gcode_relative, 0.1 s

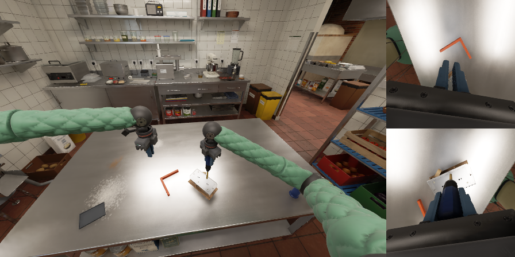R 610 -159 973, 0 -1 -100, -87 -49 0, 32. L 619 139 1063, 0 0 -100, 94 -34 0, 9. Camera 149 -11 1532, 81 -10 -58, -13 -99 0

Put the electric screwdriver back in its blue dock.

T1 G91 G1 X0.3 Y0.0 Z1.3 A0.0 B0.0 C0.0 S21.6
T2 G91 G1 X0.0 Y0.0 Z0.0 A0.0 B0.0 C0.0 S9.6
